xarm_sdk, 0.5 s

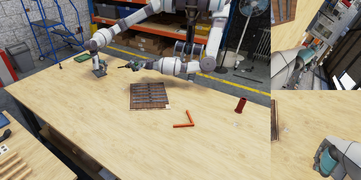R 543 -560 73, -62 33 -71, 73 -7 -68, 0, tips 24 50 133, 28 65 135, 9 55 84. L 634 -255 296, 43 -38 82, -89 -5 45, 0, tips 83 -118 98, 32 -53 94, 7 -46 85. Base. Camera 1591 313 844, -70 -39 -60, -47 88 -3
right.set_servo_cartesian([542.8, -560.0, 72.8, -136.3, -11.2, 73.7])
right.set_gripper_position(0)
right.move_thumb(23.9, 50.0, 132.8)
right.move_index(27.9, 65.2, 134.6)
right.move_middle(8.5, 54.9, 83.9)
left.set_servo_cartesian([633.7, -254.8, 295.9, 28.6, -21.2, 81.8])
left.set_gripper_position(0)
left.move_thumb(83.4, -117.6, 98.3)
left.move_index(31.7, -53.1, 93.8)
left.move_middle(6.8, -46.2, 85.0)
base.move(0.0, 0.0, 0.0)

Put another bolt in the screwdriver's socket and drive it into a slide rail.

right.set_servo_cartesian([547.1, -540.0, 81.7, -137.0, -11.0, 73.3])
right.set_gripper_position(4)
right.move_thumb(24.2, 52.3, 131.4)
right.move_index(28.0, 64.4, 134.4)
right.move_middle(8.5, 55.0, 83.9)
left.set_servo_cartesian([633.8, -254.8, 297.0, 28.8, -21.0, 81.7])
left.move_thumb(82.6, -117.8, 98.4)
left.move_index(31.8, -53.4, 90.9)
left.move_middle(7.2, -49.4, 81.4)
base.move(-0.1, 0.0, 0.0)
